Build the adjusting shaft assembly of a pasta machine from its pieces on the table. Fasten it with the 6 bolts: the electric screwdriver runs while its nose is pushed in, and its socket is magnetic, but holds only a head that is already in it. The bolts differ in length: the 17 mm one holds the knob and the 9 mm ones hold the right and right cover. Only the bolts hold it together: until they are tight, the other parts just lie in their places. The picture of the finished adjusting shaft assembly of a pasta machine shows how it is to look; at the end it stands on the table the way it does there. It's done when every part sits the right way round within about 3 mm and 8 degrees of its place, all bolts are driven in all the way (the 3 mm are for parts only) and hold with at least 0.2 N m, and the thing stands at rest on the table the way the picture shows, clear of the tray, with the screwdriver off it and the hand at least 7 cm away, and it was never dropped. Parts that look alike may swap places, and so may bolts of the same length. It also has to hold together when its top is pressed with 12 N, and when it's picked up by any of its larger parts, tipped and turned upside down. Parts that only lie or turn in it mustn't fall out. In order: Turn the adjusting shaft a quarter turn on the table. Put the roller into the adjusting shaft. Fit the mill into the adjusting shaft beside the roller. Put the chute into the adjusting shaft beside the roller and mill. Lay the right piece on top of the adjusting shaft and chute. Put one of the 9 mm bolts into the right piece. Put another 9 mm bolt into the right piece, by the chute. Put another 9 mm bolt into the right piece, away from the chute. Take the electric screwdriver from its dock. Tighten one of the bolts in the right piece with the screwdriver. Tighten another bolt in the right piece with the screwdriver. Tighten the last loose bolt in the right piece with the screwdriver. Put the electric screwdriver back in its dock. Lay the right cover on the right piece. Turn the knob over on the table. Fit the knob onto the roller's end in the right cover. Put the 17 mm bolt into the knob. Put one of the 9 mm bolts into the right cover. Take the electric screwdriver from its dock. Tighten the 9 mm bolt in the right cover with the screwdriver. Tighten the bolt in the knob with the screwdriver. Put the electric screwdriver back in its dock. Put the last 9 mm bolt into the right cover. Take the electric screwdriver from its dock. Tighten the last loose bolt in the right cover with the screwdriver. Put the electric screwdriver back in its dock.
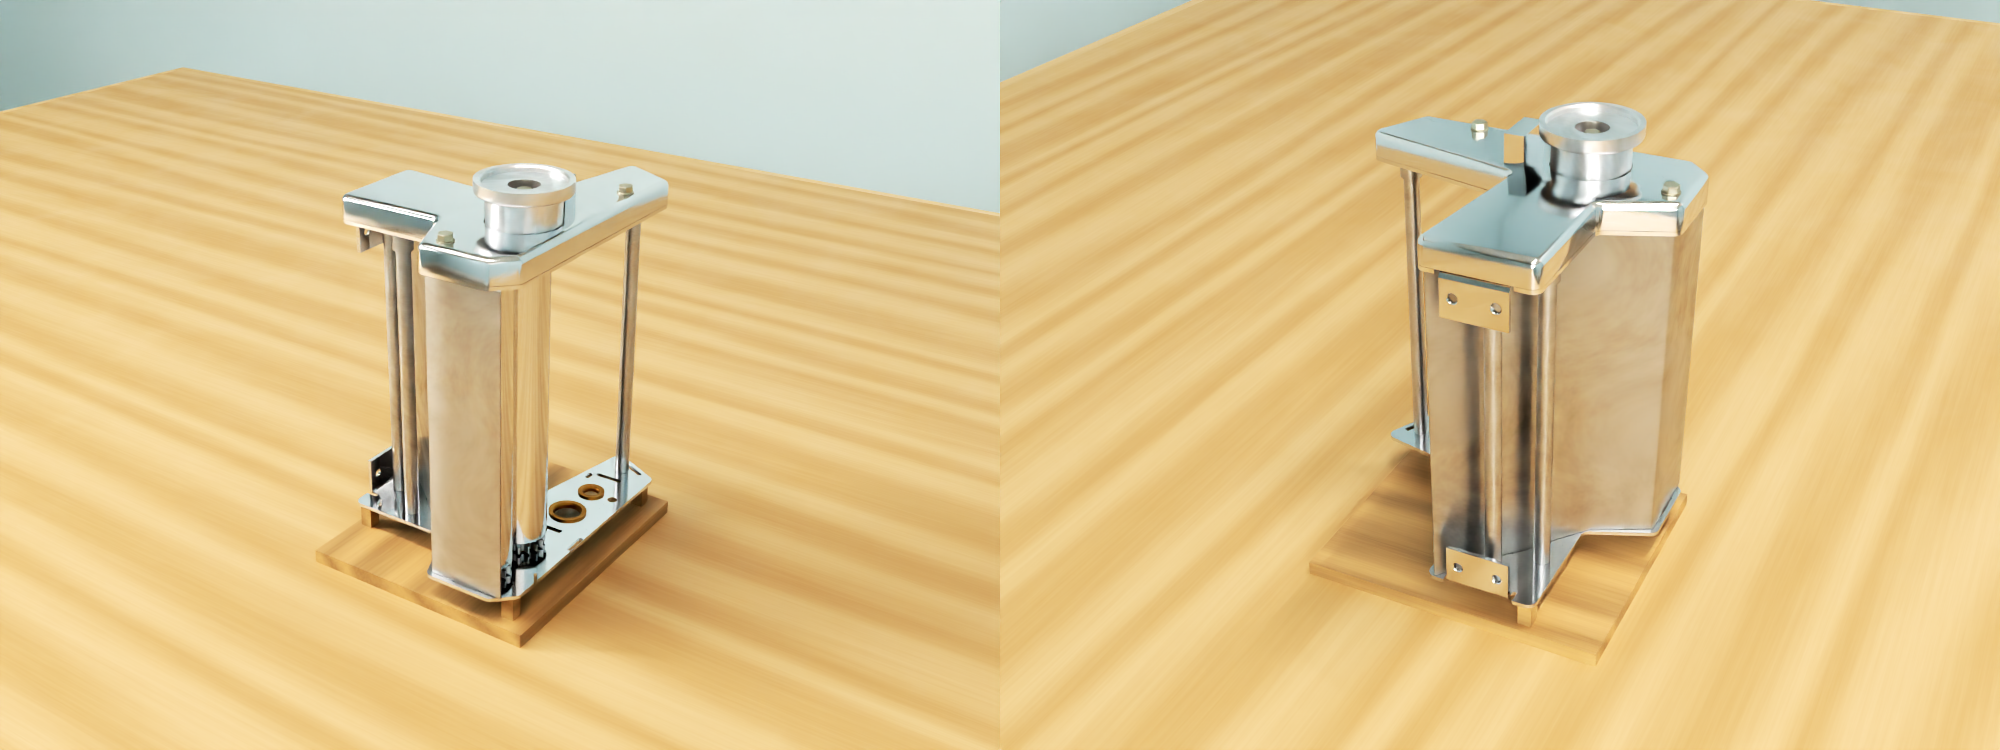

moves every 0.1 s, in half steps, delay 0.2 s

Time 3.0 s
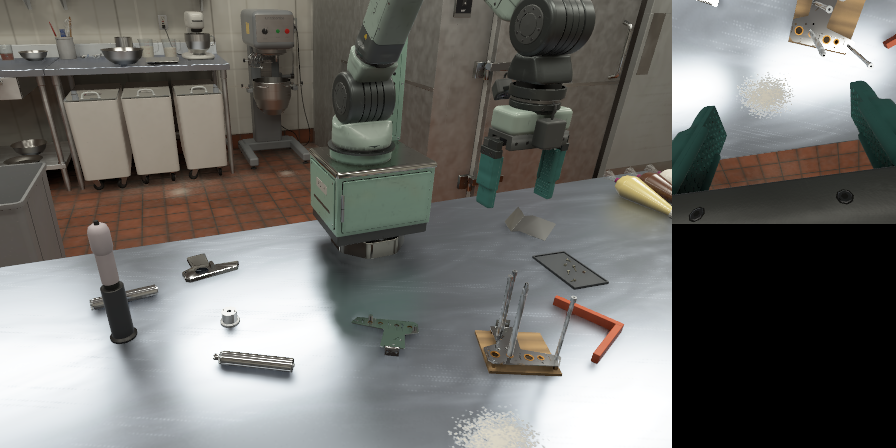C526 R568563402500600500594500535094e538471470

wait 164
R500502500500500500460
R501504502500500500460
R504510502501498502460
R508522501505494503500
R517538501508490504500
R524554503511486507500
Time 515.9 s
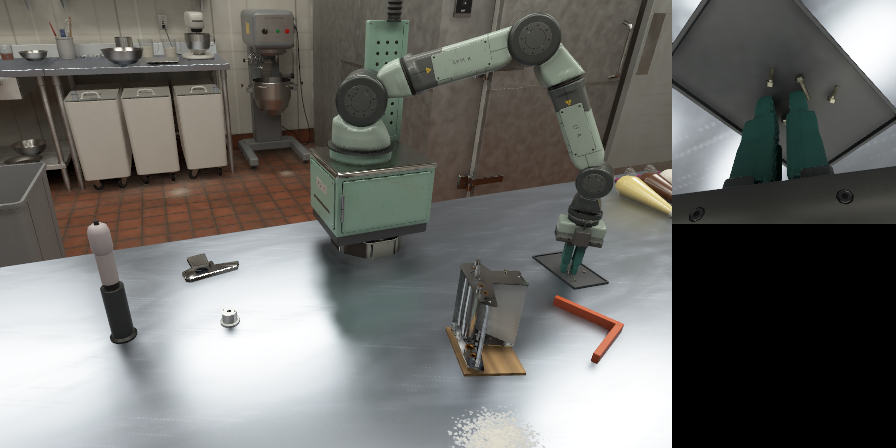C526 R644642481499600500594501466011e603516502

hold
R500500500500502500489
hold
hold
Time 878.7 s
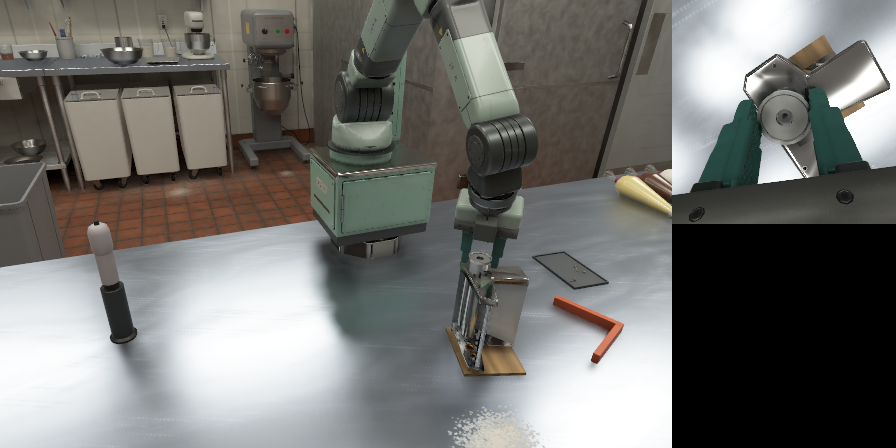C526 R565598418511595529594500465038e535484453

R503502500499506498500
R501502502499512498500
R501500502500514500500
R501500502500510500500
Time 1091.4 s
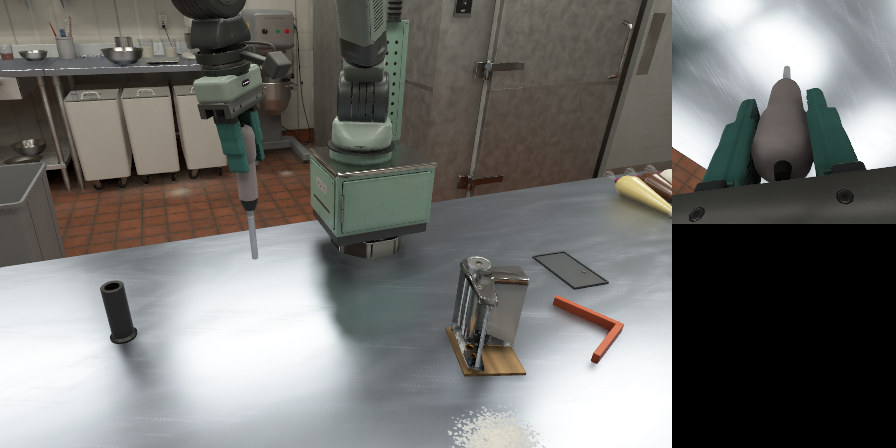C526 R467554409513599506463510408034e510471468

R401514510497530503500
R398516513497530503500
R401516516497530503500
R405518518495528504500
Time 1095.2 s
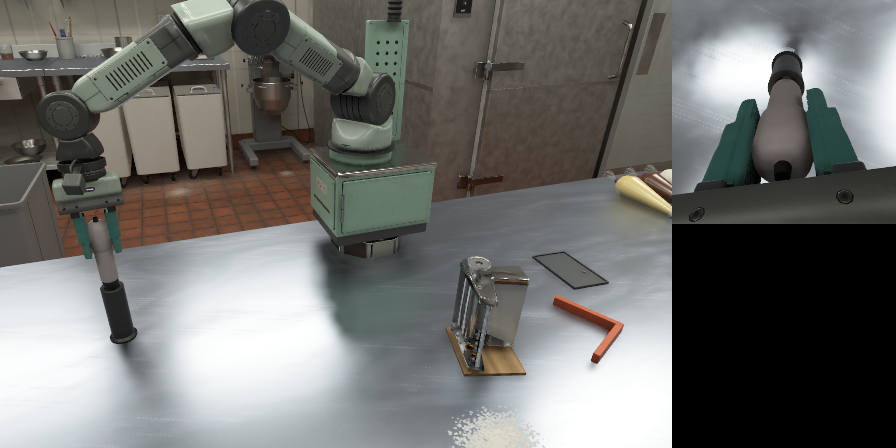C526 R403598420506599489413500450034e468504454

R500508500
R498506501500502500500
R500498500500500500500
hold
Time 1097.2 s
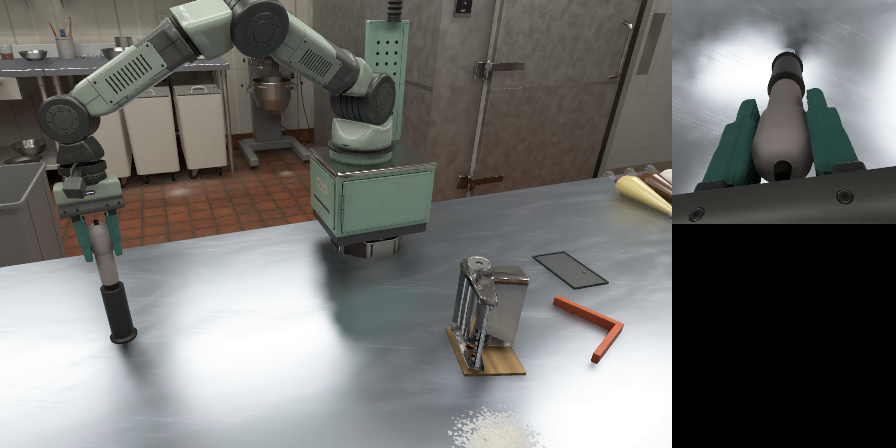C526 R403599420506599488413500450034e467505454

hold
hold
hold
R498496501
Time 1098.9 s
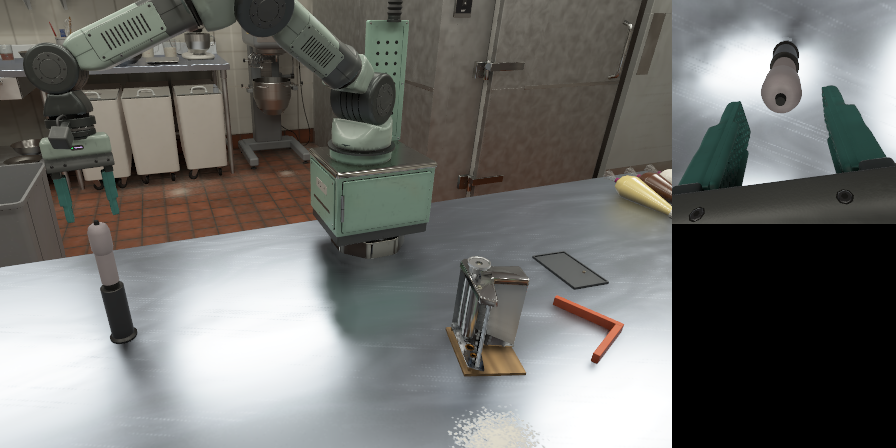C526 R402580422506599488413500450055e470497458

hold
hold
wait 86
R503500500
R504498499500498500468
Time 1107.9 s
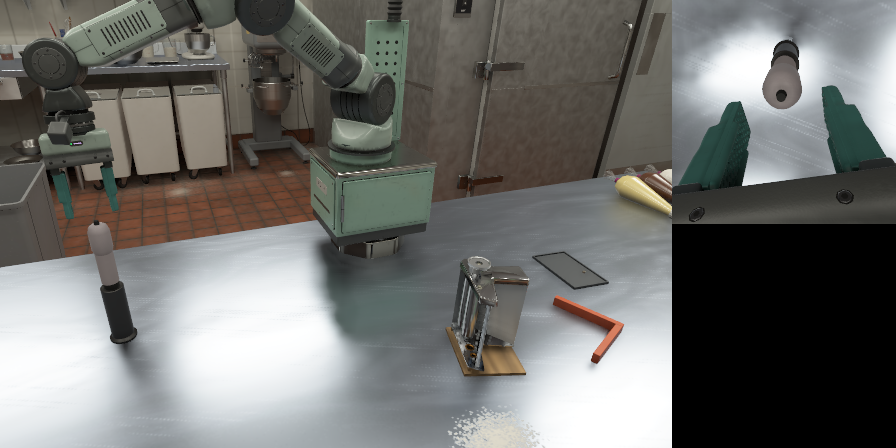C526 R402579422506599489413500450055e470496458

R515498496502494499500
R528498492502488499500
R545498488502478496500
R559500486503470495500
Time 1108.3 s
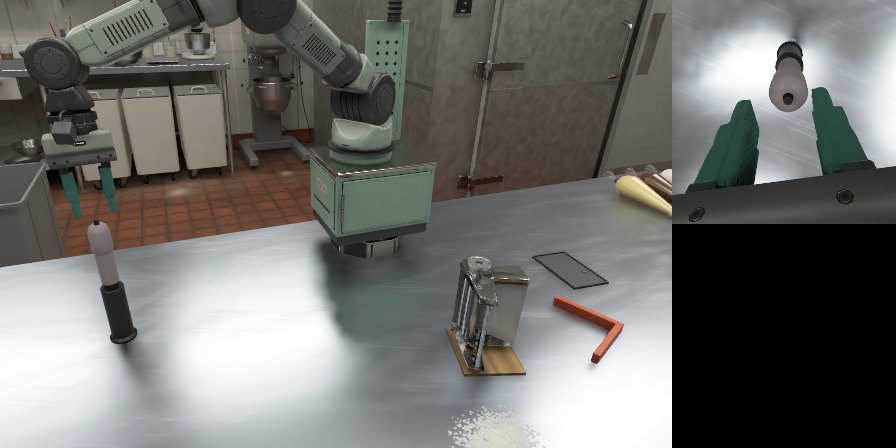C526 R404579422507599489415501448034e470496458

R568504487503466495500
R573504488503464495500
R576506488505464493500
R573506488505464493500
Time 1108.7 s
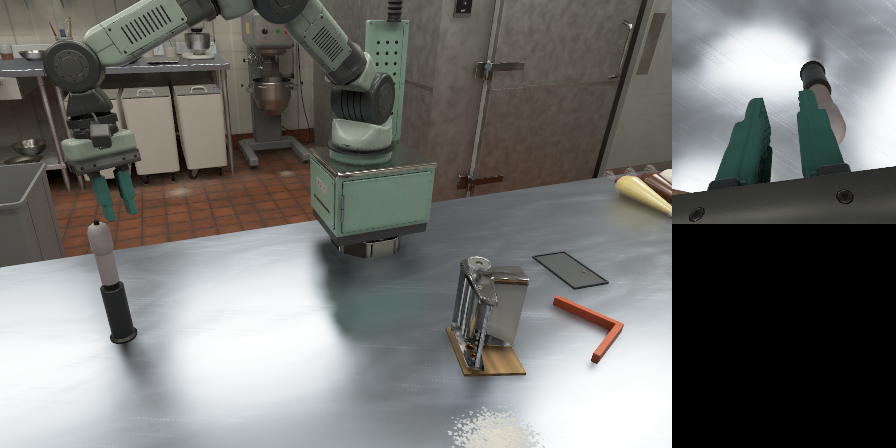C526 R417580419513599493429504430023e476492457

R575508489502464493500
R576508488502464493500
R573506490502464493500
R576506488502462493500
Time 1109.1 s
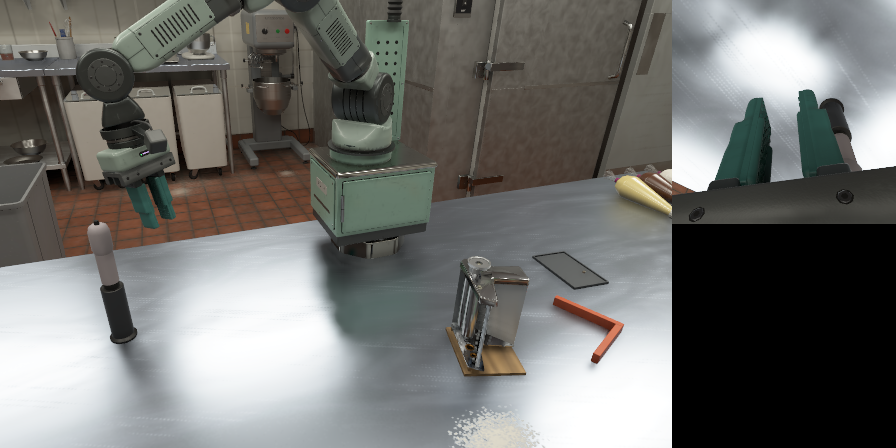C526 R433581417518598500451509414023e483488457

R573504490502464493500
R577506492502464493500
R576504493502464493500
R574504498502464493500
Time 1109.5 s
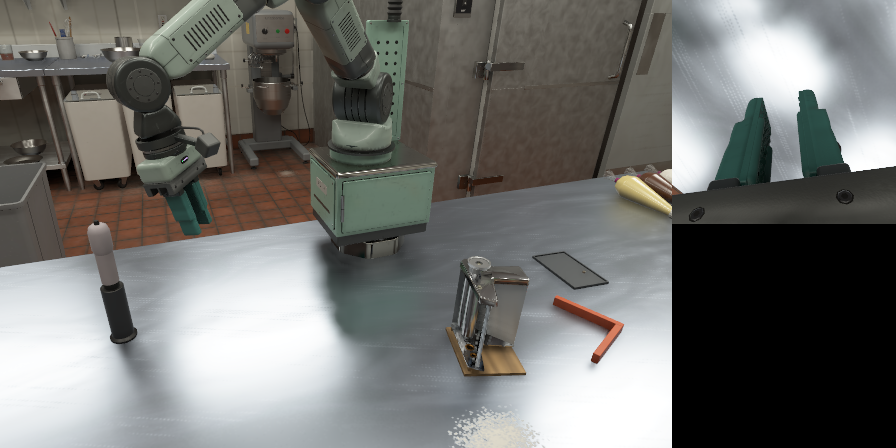C526 R449582414522597507477512403023e489485456

R575506499502462493500
R577506498502462493500
R577506498502464493500
R575506499501464492500
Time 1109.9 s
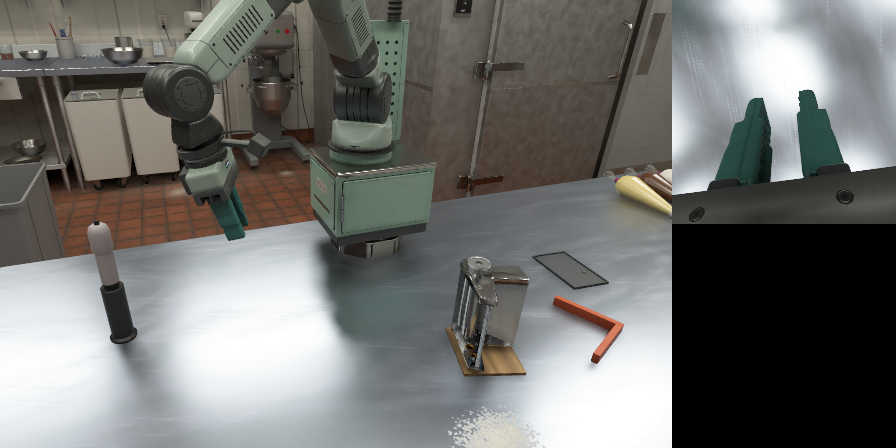C526 R465583414524596514505514401023e496482456

R574504498499462493500
R571504500499464493500
R572506502499464493500
R575506502501462492500
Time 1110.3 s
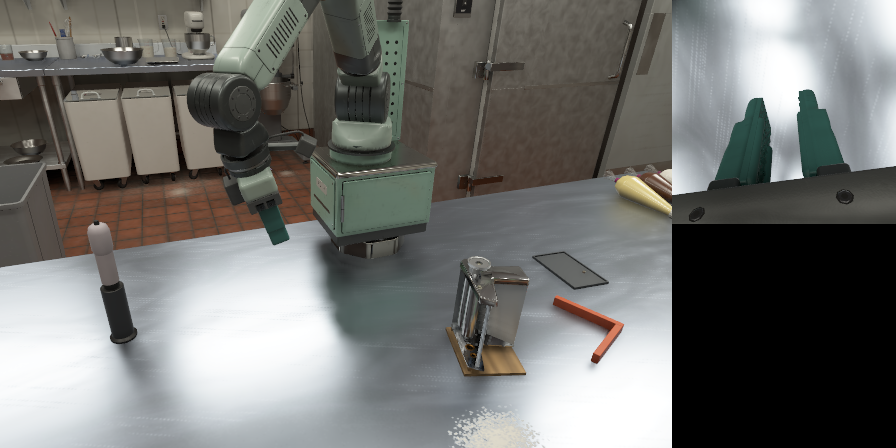C526 R482584413524595521532513406023e502480456

R574506503500464494500
R572506504499464493500
R572506504499464493500
R568506506499464493500
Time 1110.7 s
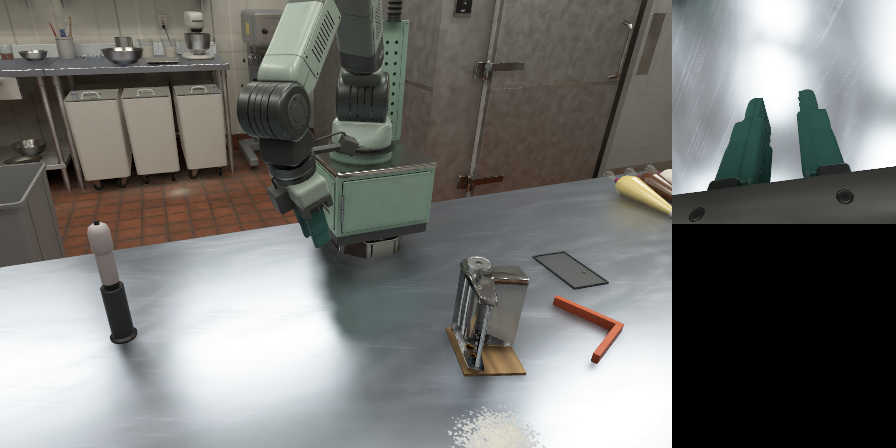C526 R498586414522594528557510419023e508479456

R572504507499464493500
R570502509499464493500
R570502509499464493500
R574504510499462493500
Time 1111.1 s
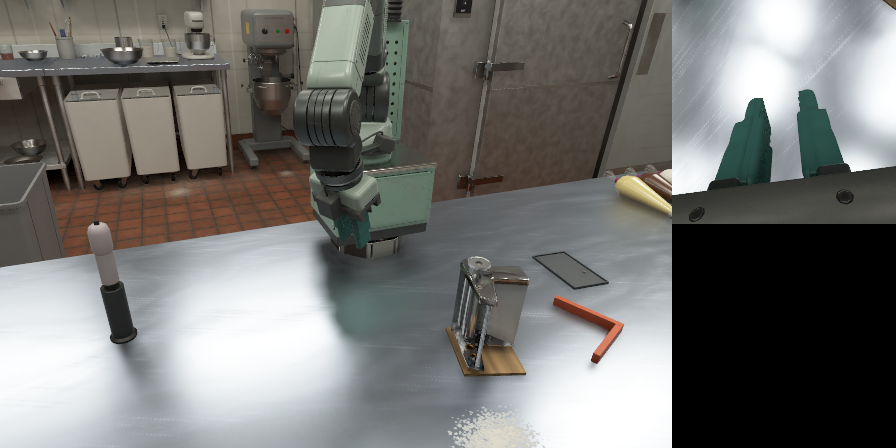C526 R513587415519593532578506437023e514479456

R570504511499464493500
R571504513498464491500
R568504513498464491500
R568504513496464493500
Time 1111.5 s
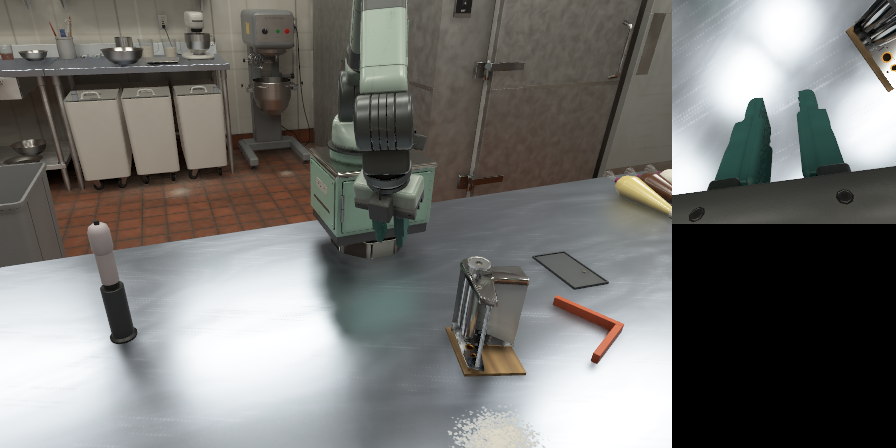C526 R528588418514592536592501461023e520478457

R568504516498464494500
R568504516498464494500
R571506519498464491500
R565504518498464491500
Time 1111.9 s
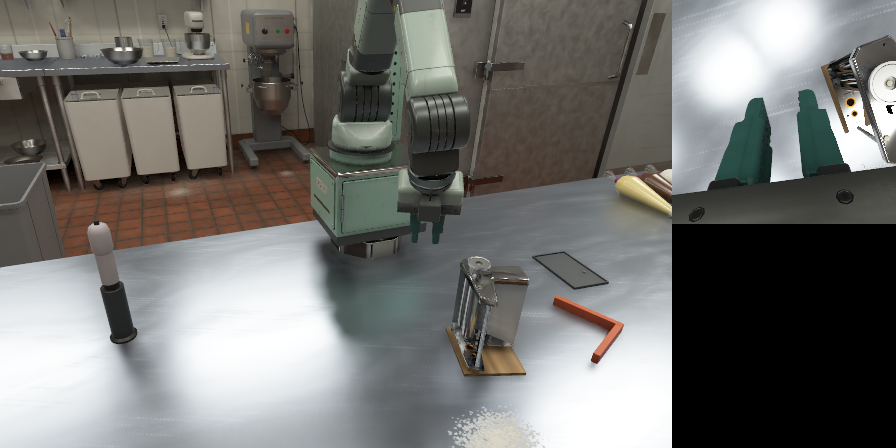C526 R543589421509592538599496488023e525478457

R565504521496464493500
R565502521496464493500
R566502522496464493500
R565500521496464493500
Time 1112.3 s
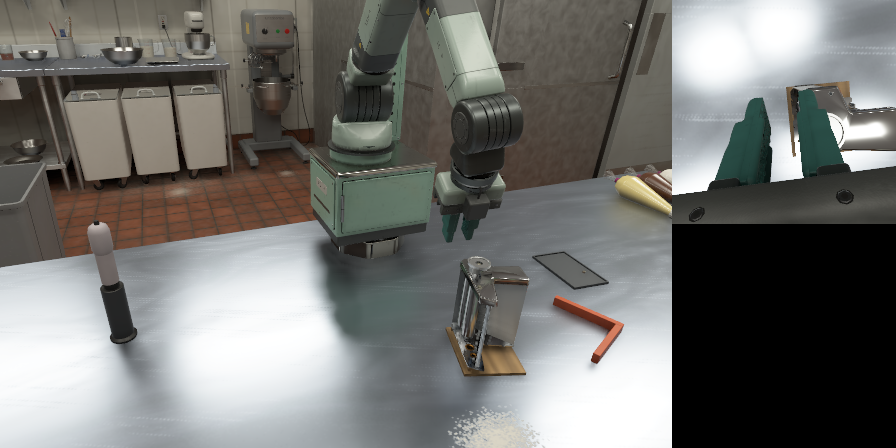C526 R557590425504593537598490515023e531479457

R563502522496464493500
R562502521496464493500
R562504524496464493500
R559504523496464493500
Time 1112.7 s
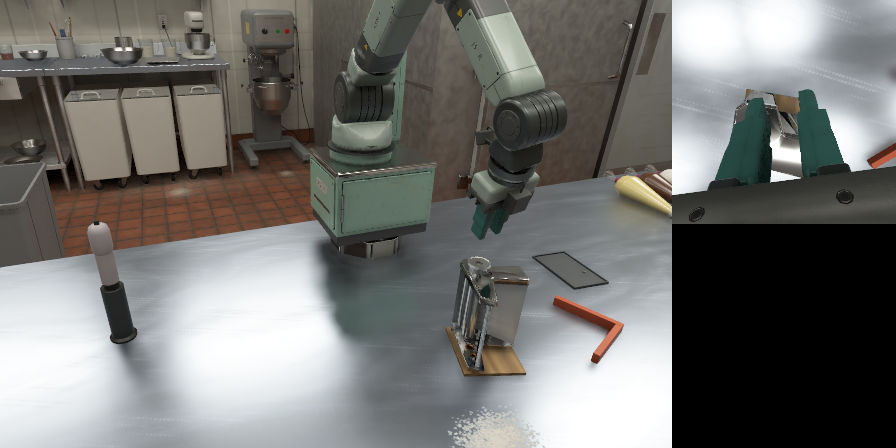C526 R572590430499594535590485542023e538479459

R562512524495464491500
R559518523496464493500
R557526527496464493500
R560532530496464493500
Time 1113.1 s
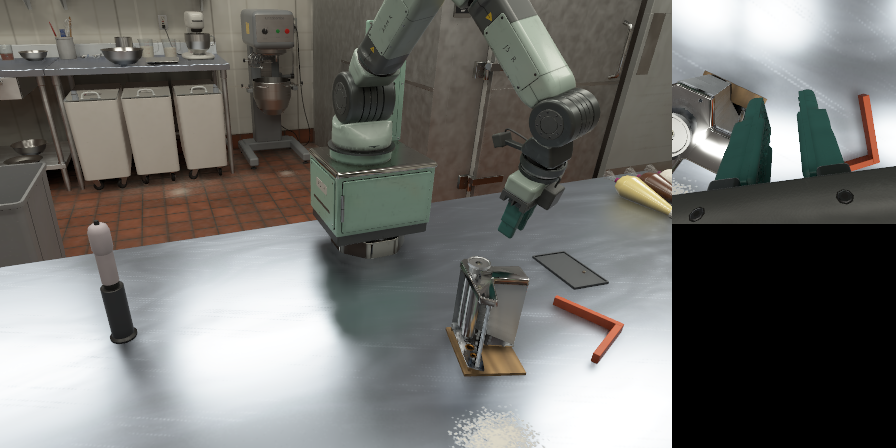C526 R585592435495595532574482564023e544481459

R558536532496464493500
R560538533496464493500
R560540533496464493500
R557542533496464493500
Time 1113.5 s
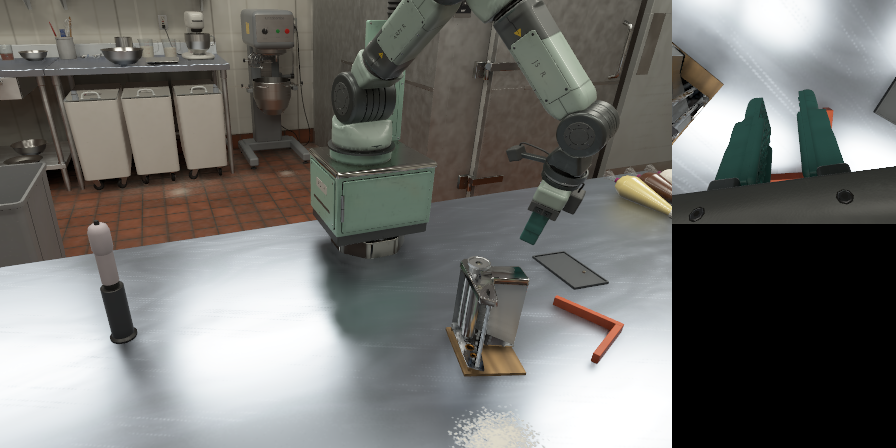C526 R598599441492596528553481583023e552485458

R557540533495464494500
R557536533494464492500
R557536536495464491500
R557538536496464493500
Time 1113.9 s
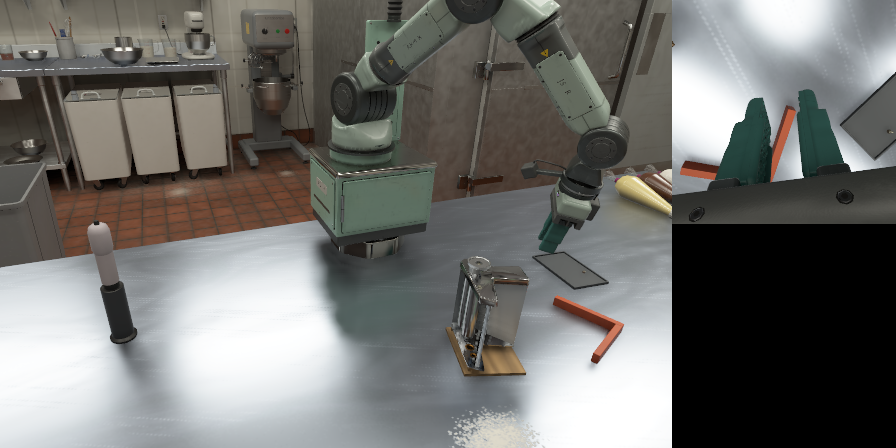C526 R610608448490597522527481594023e562492458

R555538537495464494500
R552538537494464492500
R552536537494464492500
R556536539494464492500
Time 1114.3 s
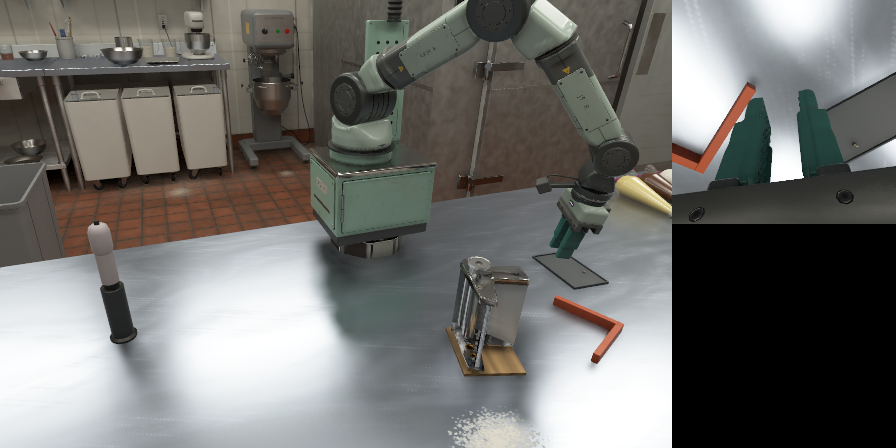C526 R622616456490598516500484599023e572498461

R556536539494464492500
R554538538495464491500
R553538541494464490500
R554536538492466491500
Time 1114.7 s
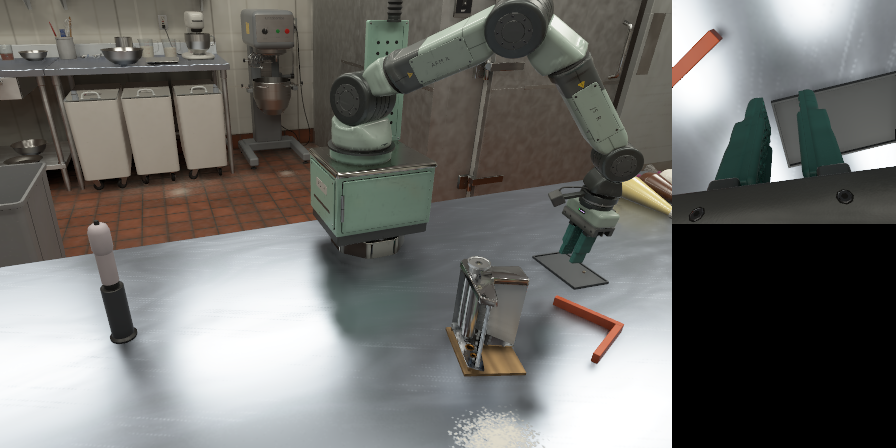C526 R634624465492599509472489595023e582505465

R551536538494466492500
R547534536494468492500
R537526531495474494500
R528518524496480495500
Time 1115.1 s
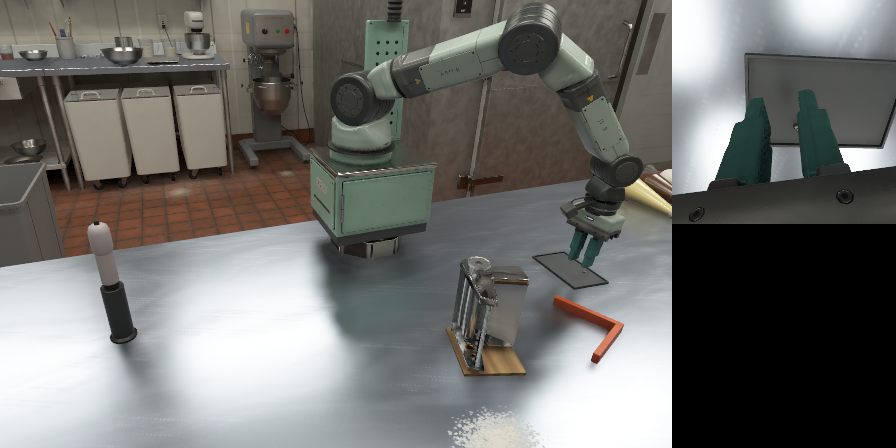C526 R645632473496600503448495585023e590513471

R518512511497488497500
R508506506499494498500
R503502500500498497500
hold
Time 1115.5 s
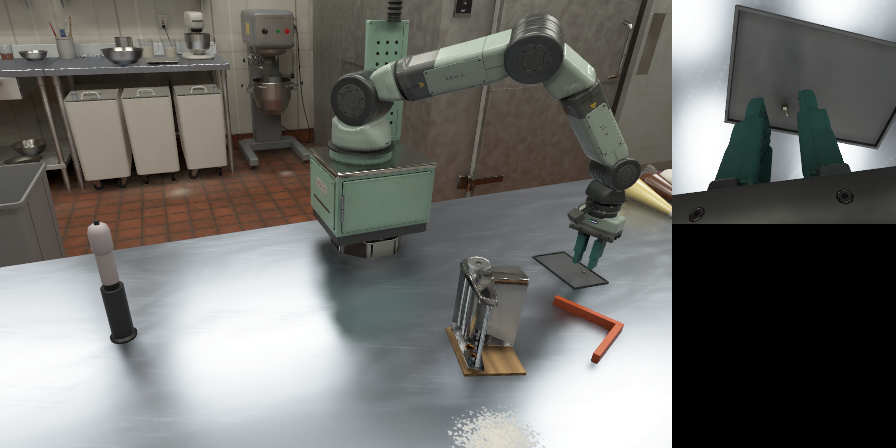C526 R650636477499600500437499578023e595517475

R500500500
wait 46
R500500500500500500487
R500502500
R499506498
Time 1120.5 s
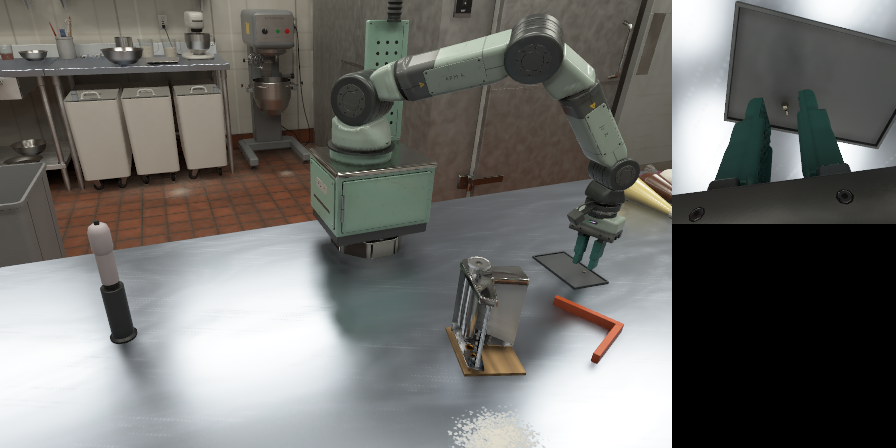C526 R651636478500600500437500578023e595517475

R499512498
R499518498
R500522500
R500520497
